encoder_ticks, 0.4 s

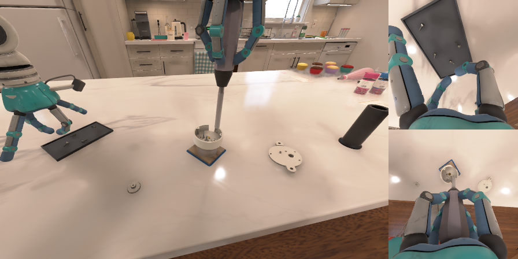R joints 96 41 -76 102 -80 87 25, 423 -81 226, 1 0 -100, -57 -82 -1, 25, tips 0 -18 123, 20 0 123, 0 20 122, -18 0 122. L joints 75 63 -90 94 -90 67 -55, 480 316 46, -1 0 -100, -21 -98 0, 14, tips 0 13 111, 96 0 109, 0 -14 111, -96 0 108. Torso joints 411. Base. Head -5 35. Camera 165 -7 259, 82 -7 -58, -8 -100 0
3145,2517,1183,3209,1140,3042,2336,25,0,-18,123,20,0,123,0,20,122,-18,0,122,2905,2761,1029,3120,1019,2810,1419,14,0,13,111,96,0,109,0,-14,111,-96,0,108,411,0,0,2048,1993,2447

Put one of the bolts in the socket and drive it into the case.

3138,2515,1176,3220,1124,3031,2345,10,2,10,103,-23,1,84,8,-21,87,17,1,93,2905,2761,1029,3120,1019,2810,1419,14,0,13,111,96,0,108,0,-13,111,-96,0,109,411,0,0,2048,1994,2447
